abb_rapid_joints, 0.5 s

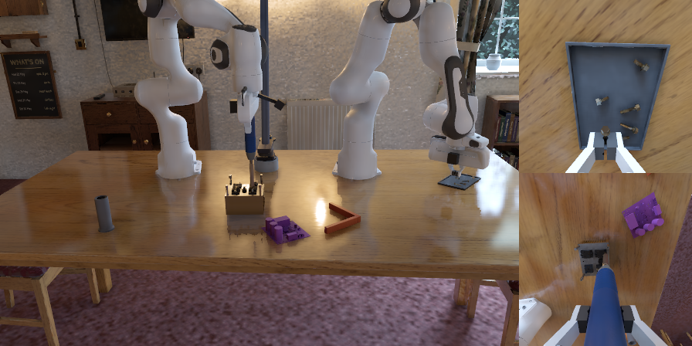R joints 16 -2 27 128 1 54 -47, 434 -1 283, -1 0 -100, 100 0 -1, 32. L joints -41 16 -23 159 46 9 -148, 152 700 39, 0 0 -100, 62 78 0, 3. Camera 1678 177 585, -93 -12 -34, -11 99 -4
T_ROB_R: MoveAbsJ [16.4,-1.9,27.2,128.1,1.4,53.9,-47.3], vmax, fine, tool0;
T_ROB_R: g_MoveTo 32.0;
T_ROB_L: MoveAbsJ [-41.1,16.0,-22.9,158.9,46.4,8.9,-147.9], vmax, fine, tool0;
T_ROB_L: g_MoveTo 2.8;

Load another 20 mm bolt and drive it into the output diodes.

T_ROB_R: MoveAbsJ [16.4,-1.5,27.2,128.4,1.2,53.1,-47.1], vmax, fine, tool0;
T_ROB_R: g_MoveTo 0.0;
T_ROB_L: g_MoveTo 0.0;
